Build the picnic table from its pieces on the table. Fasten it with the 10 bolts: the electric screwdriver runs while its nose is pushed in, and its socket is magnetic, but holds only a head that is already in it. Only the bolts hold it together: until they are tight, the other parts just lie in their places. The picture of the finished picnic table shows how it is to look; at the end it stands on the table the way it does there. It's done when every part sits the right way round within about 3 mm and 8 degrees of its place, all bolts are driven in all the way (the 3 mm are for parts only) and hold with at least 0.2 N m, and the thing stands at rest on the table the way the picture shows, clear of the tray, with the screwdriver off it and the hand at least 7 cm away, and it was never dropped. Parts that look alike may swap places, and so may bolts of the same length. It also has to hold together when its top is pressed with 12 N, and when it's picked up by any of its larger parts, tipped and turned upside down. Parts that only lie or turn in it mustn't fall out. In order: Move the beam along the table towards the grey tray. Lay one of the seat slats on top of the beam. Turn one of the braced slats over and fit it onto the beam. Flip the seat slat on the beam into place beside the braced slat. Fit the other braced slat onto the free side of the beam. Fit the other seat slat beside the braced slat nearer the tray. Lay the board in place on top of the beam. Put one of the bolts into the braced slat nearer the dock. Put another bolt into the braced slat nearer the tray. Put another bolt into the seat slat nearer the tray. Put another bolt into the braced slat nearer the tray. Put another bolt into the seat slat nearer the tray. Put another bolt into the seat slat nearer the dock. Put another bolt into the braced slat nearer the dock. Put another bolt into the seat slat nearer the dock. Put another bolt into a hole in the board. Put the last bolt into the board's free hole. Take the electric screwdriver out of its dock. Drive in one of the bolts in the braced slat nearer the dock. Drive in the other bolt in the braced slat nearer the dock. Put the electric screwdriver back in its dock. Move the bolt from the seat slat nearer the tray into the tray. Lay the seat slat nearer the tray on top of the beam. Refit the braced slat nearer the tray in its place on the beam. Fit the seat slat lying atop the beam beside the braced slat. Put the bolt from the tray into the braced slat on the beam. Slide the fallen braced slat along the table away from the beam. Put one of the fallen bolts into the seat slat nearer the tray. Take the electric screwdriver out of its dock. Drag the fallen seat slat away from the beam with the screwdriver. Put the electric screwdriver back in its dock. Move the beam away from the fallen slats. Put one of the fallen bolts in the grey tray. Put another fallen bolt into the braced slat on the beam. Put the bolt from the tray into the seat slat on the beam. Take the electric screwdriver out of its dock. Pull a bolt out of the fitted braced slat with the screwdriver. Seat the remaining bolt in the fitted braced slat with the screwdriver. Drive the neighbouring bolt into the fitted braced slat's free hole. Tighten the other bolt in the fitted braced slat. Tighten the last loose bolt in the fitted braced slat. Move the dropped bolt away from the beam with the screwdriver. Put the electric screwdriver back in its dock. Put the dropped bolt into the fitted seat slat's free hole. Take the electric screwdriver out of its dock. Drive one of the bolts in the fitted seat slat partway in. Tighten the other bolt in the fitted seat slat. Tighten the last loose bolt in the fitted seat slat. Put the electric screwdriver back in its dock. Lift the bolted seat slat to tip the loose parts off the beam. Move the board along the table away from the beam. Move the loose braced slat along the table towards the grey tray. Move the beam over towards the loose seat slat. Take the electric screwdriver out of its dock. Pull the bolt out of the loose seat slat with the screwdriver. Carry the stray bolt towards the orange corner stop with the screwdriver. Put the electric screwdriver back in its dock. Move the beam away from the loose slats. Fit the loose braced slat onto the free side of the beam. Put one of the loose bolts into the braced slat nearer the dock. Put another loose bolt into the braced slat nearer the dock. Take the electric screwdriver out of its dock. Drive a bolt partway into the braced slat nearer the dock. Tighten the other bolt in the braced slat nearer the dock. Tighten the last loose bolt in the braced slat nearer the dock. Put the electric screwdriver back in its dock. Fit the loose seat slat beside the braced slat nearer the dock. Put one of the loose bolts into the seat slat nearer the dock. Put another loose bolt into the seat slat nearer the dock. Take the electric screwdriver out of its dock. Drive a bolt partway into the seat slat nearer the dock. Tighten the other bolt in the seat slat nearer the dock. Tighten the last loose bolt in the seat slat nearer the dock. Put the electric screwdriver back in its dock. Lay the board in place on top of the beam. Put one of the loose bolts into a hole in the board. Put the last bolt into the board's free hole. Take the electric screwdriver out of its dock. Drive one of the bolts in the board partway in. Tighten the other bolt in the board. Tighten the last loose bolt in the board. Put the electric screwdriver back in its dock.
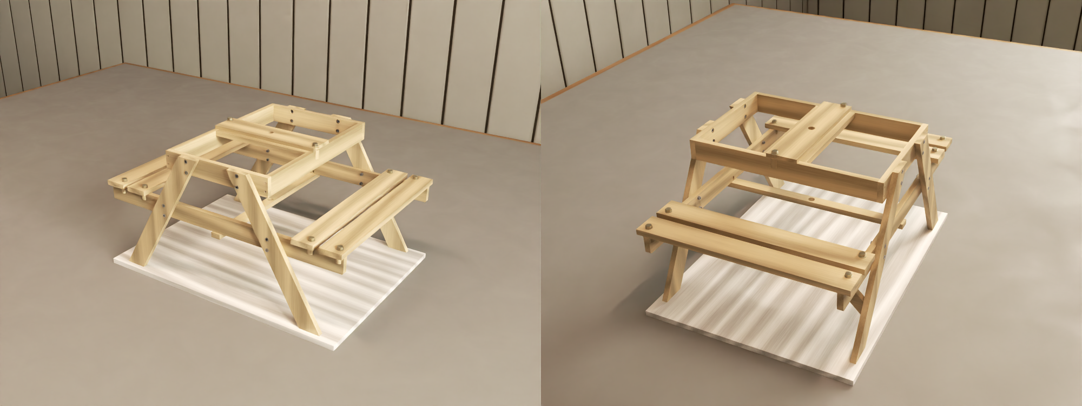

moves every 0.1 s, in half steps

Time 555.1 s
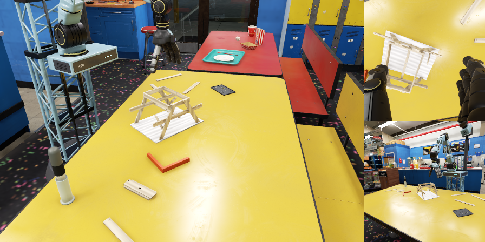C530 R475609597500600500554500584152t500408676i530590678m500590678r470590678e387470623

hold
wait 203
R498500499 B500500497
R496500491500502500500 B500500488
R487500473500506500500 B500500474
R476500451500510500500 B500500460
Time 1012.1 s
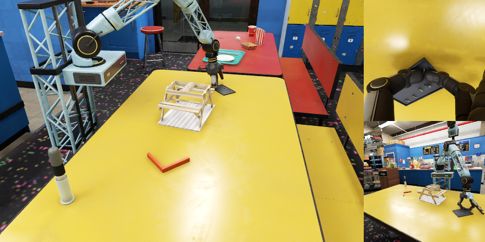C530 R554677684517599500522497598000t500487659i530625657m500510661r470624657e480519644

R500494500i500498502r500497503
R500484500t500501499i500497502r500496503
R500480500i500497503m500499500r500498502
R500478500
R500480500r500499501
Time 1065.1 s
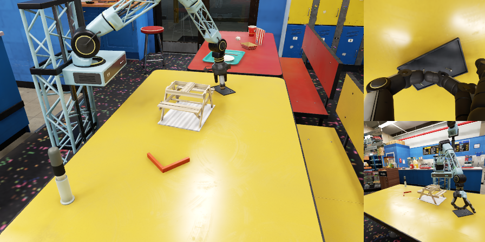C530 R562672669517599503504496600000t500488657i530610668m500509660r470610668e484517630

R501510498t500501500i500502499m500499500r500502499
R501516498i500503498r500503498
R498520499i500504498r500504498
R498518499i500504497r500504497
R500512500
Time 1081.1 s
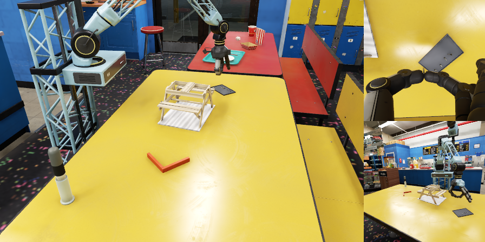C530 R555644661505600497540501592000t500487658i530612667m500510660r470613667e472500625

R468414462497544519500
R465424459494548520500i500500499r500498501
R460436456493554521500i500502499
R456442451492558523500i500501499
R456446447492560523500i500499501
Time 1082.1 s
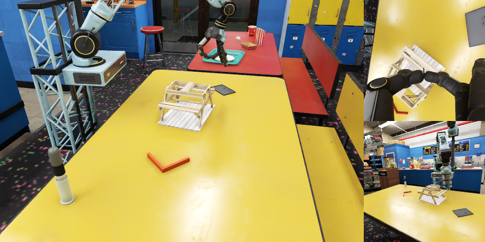C530 R533613637466594501593533517000t500487658i530611668m500510660r470611668e460486617

R453474443488560530500m500498499
R450478441487560529500
R451480440486558531500t500503498
R451484440487558532500
R449488439487558534500
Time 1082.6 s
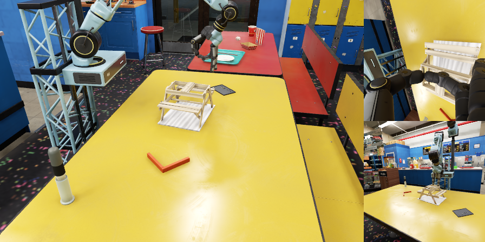C530 R519606622447584515575554463000t500487658i530611668m500510660r470611668e459485611

R446492435487558536500m500497499
R446494435487556536500
R447498438487554536500
R447498442486554538500
R447502442488552539500
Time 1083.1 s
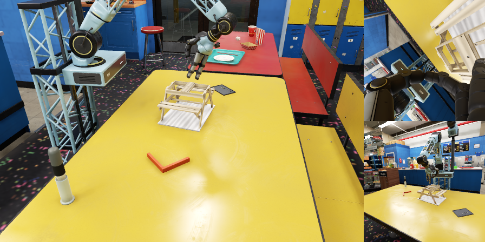C530 R503604605436566540519563425000t500487658i530611668m500510661r470611668e461486603

R446506439490550540500
R447510438491548543500
R444516439491548543500
R446524439493546544500e531536462
R445530437494544545500
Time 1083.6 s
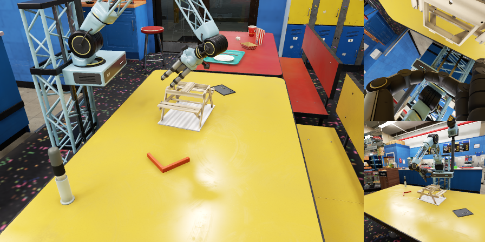C530 R489607589439546565459552425000t500487658i530611668m500510661r470611668e467492592

R451544440494540545500
R453556443496536541500
R457570454499530536500
R459582462499526531500
R464588465500524530500
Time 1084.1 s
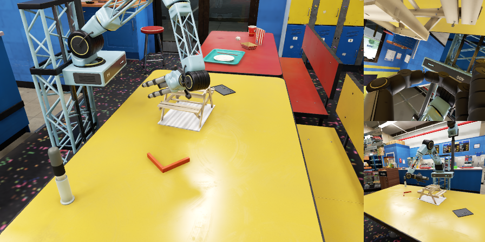C530 R477623575450527582422527444000t500487658i530611668m500510661r470611668e479511578

R465586463500522530500
R468580467500518525500e523578428
R475572475499516520500e508562430
R482556483498510512500
R490540493499504506500
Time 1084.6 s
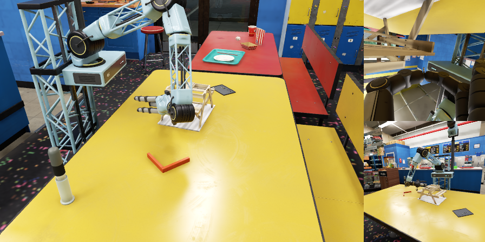C530 R470643568459516590410509458000t500487658i530611668m500510661r470611668e486531561

R496524498499502502500
R499514497
R501506498
R500502500498500499500
hold
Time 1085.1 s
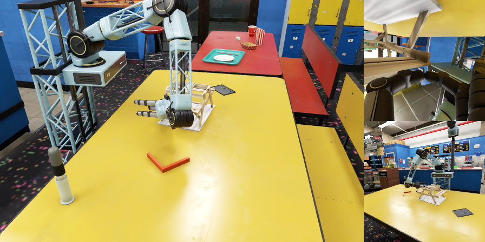C530 R469647567460516590409508458000t500487658i530611668m500510661r470611668e487535560

hold
hold
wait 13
Rt500502499
hold
hold
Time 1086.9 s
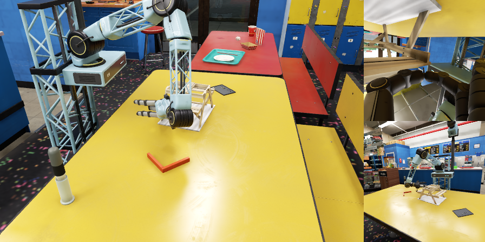C530 R469647567460516590409508458000t500487658i530611668m500510661r470611668e487534560

hold
hold
R499502502
R499504502
R498508504
R499508502
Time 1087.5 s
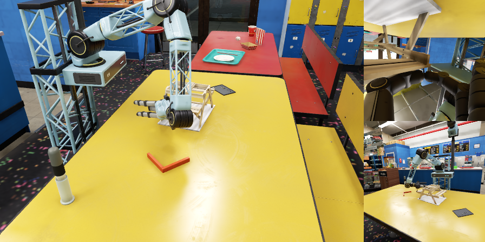C530 R469648568460517590409508458000t500487658i530611668m500510661r470611668e487535560

hold
R500502500
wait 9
R499500497
R499498497
hold
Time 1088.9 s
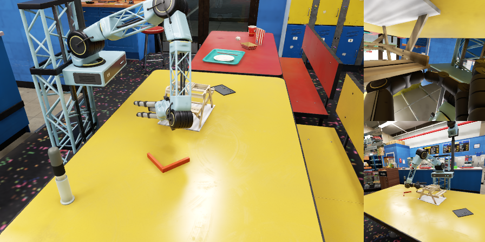C530 R469649567460516590409508458000t500487658i530611668m500510661r470611668e487535559

hold
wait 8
R500502500m500497498
R499506502
hold
R500502500
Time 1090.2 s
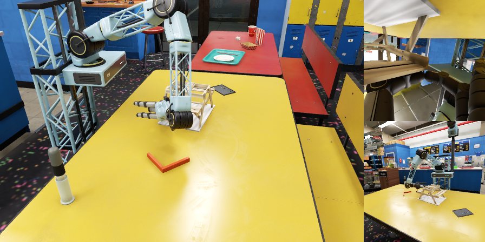C530 R469649567460516590409508458000t500487658i530611668m500510660r470611668e487536559

hold
hold
hold
hold
hold
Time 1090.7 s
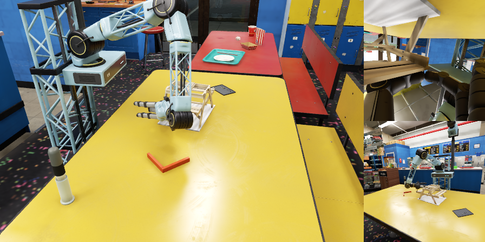C530 R469649567460516590409508458000t500487658i530611668m500510660r470611668e487536559

R499498502
R499494502
R500496500495500497500
R500500500491500495500
R499502502493500496500
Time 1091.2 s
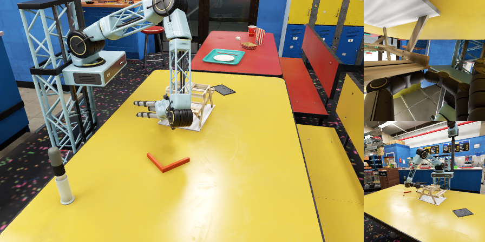C530 R469649568460520590410509458000t500487658i530611668m500509660r470611668e487534561

hold
hold
hold
R500500500
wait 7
R501502498
R501504498
R501504498
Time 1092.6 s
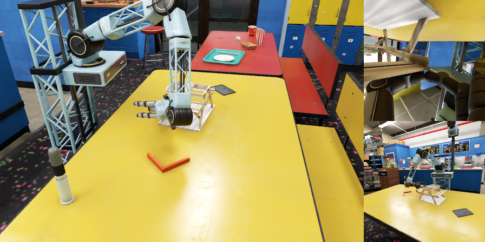C530 R469649567460521589410509458000t500487658i530611668m500510660r470611668e487533561

hold
hold
hold
Re494494490
hold
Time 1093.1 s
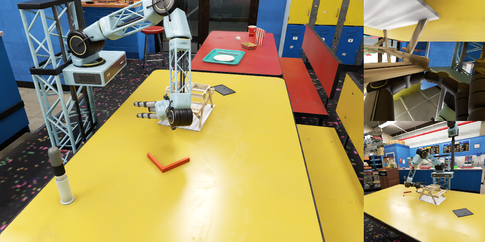C530 R469650567460521589410509458000t500488658i530611668m500509660r470611668e486533560

hold
hold
hold
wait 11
R500498500
R499494502
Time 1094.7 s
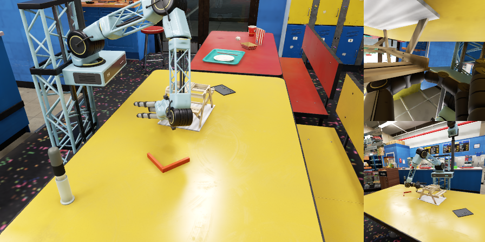C530 R469650567461521589410509458000t500488658i530611668m500509660r470611668e486533559

R499490502
R499488502
R503482504498498499500
R510470510500494496500
R520454522500488491500
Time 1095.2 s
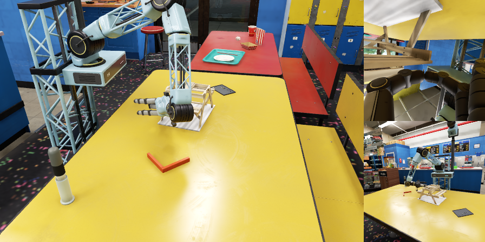C530 R470645569459522588411510456000t500488658i530611668m500509660r470611668e485528562

R532444533498484487500
R543436546496478482500
R550430554497474480500
R555428559498472478500
R555432559498470478500
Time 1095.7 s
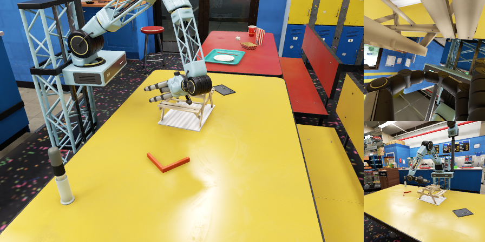C530 R481628581446533578425522438000t500488658i530611668m500509660r470611668e479510579

R557436560496470478500
R558438561496470478500
R560444562497468476500
R562450563498468474500
R563456565498468474500
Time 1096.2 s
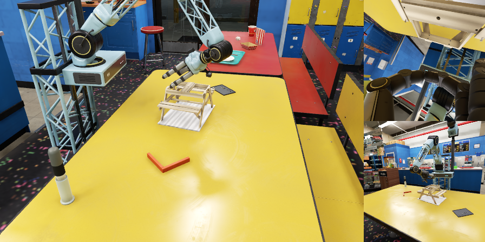C530 R497612597435549558453534418000t500488658i530611668m500509660r470611668e471496596

R563462568496466473500
R565472573496466473500
R565484573496466473500
R564496571496466473500
R562506570496466473500
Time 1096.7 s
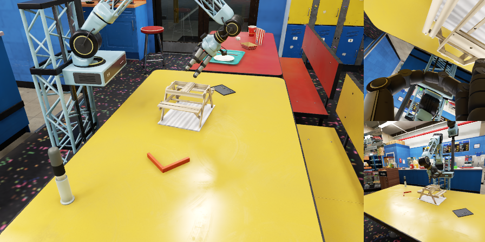C530 R515606615434567534491538408000t500488658i530611668m500509660r470611668e467493610

R561518569496466473500
R557530567496466473500
R555542566496468473500
R554550565496470473500
R552556564495470475500
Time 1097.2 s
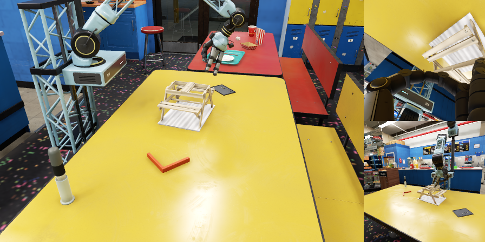C530 R531615633445583512529532410000t500488658i530611668m500509660r470611668e470497623

R549562560495472475500
R549566558497474476500
R544572553496474478500
R543576550496474478500
R543576548498474478500
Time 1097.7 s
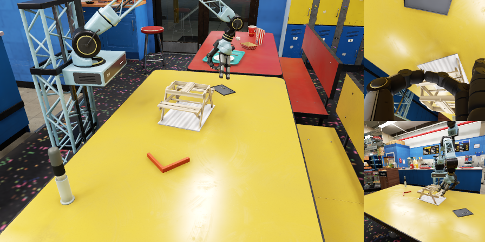C530 R544633649462592497557521420000t500488658i530611668m500509660r470611668e475506635

R542574545498476478500
R542576545496476478500m500498499
R538578548496476478500
R537580545498476478500
R536580539497478480500
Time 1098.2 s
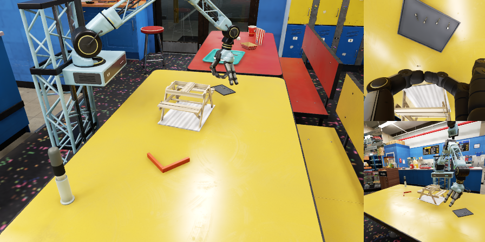C530 R555654662481597488576507436000t500488657i530611668m500508659r470611668e479518646

R536580535499482481500
R529572527500484484500
R520558518499490488500
R511542508499494493500
R504526500
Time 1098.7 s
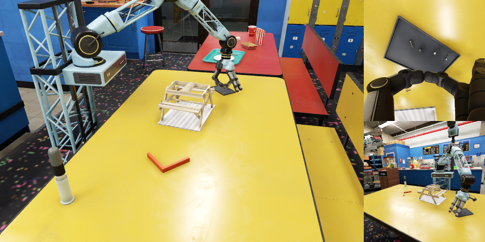C530 R563671669493599485584497446000t500488657i530611668m500508659r470611668e482529654

R500512496
hold
R498502499
hold
hold
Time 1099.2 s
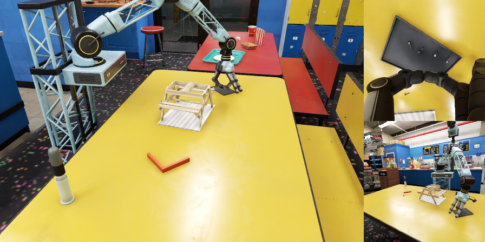C530 R563672669494599485584497446000t500488657i530611668m500508659r470611668e482530654

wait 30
R500498500i500503497
R499492497t500499500i500508494m500501500r500504497
R496484495500502500500t500498500i500508494m500503500r500510493
R486474484501508498500t500497501i500515488m500505501r500512491
R474462468499512497500i500510492r500510492
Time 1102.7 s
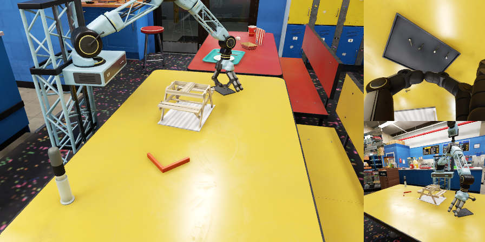C530 R561669668494599485583497444000t500487657i530618663m500510659r470619662e481526653

R464448453499518497500i500505496
R454442446501524498500t500499500i500503497
R447440438502526496500
R443440433502528496500
R440440434501528498500i500503497
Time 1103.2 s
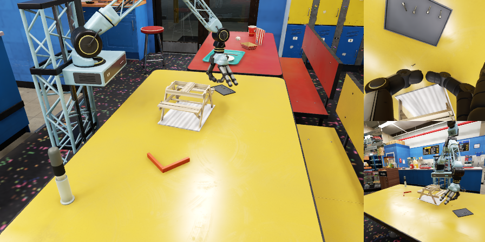C530 R549654652495599487569494428004t500485658i530622659m500513660r470624657e470506646

R440442434501528498500
R439442436501526498500
R440442434501528498500
R442442435501528498500
R443440433499528497500
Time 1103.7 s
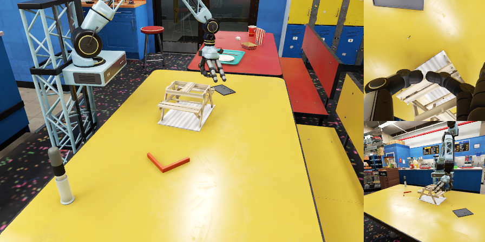C530 R533639635496599490547493412004t500485658i530622659m500513660r470624657e455487637

R444440431499526497500
R445440430501526498500
R446442431501528498500
R447442433501528498500
R447442433501528498500
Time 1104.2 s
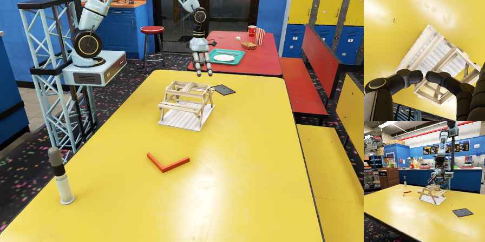C530 R518623616498600493523493403004t500485658i530622659m500513660r470624657e437473627

R446442431501528498500
R446440432501526498500
R448442436499526497500
R451448440498524499500
R459458446500522500500
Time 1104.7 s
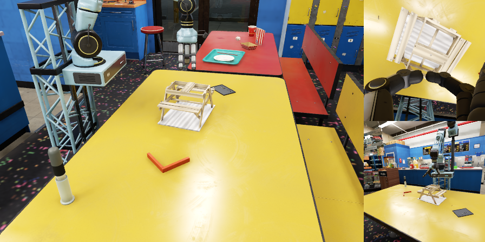C530 R503607599499600494498494400004t500485658i530622659m500513660r470624657e417463616

R471470462500516500500
R480482478500508500500
R490492493
hold
hold
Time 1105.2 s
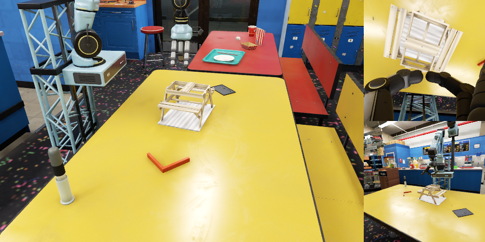C530 R498603593500600495490495401004t500485658i530622659m500513660r470624657e410460612

hold
hold
hold
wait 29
R496504498503502499500
R489510494505504498500
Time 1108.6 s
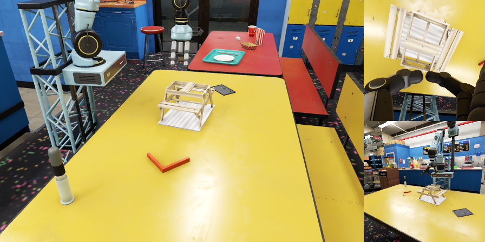C530 R498604593500600496489496401004t500485658i530622659m500513660r470624657e410461612

R480518487514506496500
R469530481522508493500
R461538475527510492500e501500480
R458542473530510491500
R457542475530510491500
